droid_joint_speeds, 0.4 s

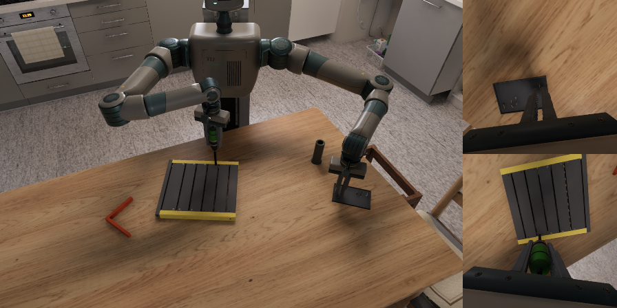R joints 90 21 -82 127 -85 96 -54, 423 -31 161, 0 0 -100, -34 -94 0, 37. L joints 69 68 -76 100 -99 87 16, 557 479 27, 0 0 -100, -26 -97 0, 9. Torso joints 616. Base. Camera 1431 92 1114, -70 -4 -71, -4 100 -2

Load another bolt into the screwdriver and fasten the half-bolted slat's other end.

[-0.01, 0.00, 0.00, 0.00, -0.01, 0.00, 0.00, 0.79, 0.00, 0.00, 0.00, 0.00, 0.00, 0.00, 0.00, 0.92, 0.000, 0.000, 0.000, 0.000]
